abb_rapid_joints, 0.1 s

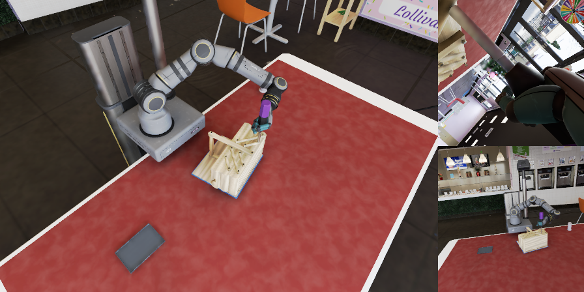R joints -77 58 -50 75 -35 92 23, 437 149 260, -35 -93 -11, 94 -34 -8, 0, tips 31 55 86, 16 29 61, 5 28 60. Torso joints 516. Base. Camera 761 -390 946, -40 46 -79, 74 67 1
MoveAbsJ [-76.7,57.6,-50.5,75.3,-35.3,92.3,23.2], vmax, fine, tool0;
g_MoveTo 0.0;
Set_thumb [30.7,54.8,85.8];
Set_index [16.2,28.7,61.3];
Set_middle [4.8,27.8,60.4];
Set_torso [515.7];
Set_base [0.0,0.0,0.0];

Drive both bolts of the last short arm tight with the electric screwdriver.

MoveAbsJ [-76.6,57.8,-50.3,75.5,-35.0,92.0,23.6], vmax, fine, tool0;
Set_thumb [28.5,61.9,81.2];
Set_index [17.5,36.6,43.2];
Set_middle [5.1,37.8,46.4];
Set_base [0.2,-0.1,0.0];
